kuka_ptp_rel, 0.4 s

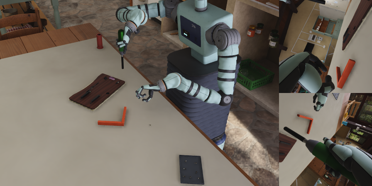R joints 82 45 -51 118 66 -100 16, 564 -59 307, 79 -37 -49, 33 93 -18, 0, tips 56 80 66, 18 30 73, 4 21 57. L joints 15 24 -20 122 10 -56 18, 529 166 86, 64 13 -76, -70 50 -51, 5, tips 15 -27 91, 15 -52 92, 5 -36 62. Torso joints 205. Base. Camera 1106 1196 1003, -39 -70 -59, -88 48 0

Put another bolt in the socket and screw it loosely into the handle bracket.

R: PTP_REL {A1 0.04, A2 -0.95, A3 -0.50, A4 -0.49, A5 -0.83, A6 0.32, A7 -0.25}
L: PTP_REL {A1 0.99, A2 -4.41, A3 7.68, A4 -0.13, A5 9.58, A6 -14.30, A7 7.85}
L: GRIP(5.3)
